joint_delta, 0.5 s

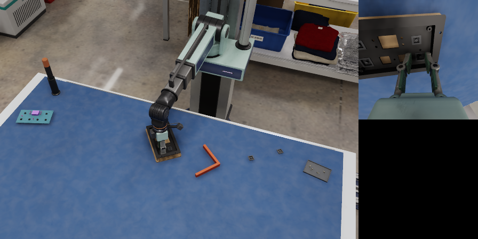R joints 6 83 63 63 5 -77 46, 652 -50 33, 10 7 -99, 80 59 12, 31. Torso joints 605. Base. Camera 1594 343 1390, -63 -21 -75, -33 95 1

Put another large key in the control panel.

R440538489489482460571518 B500500500
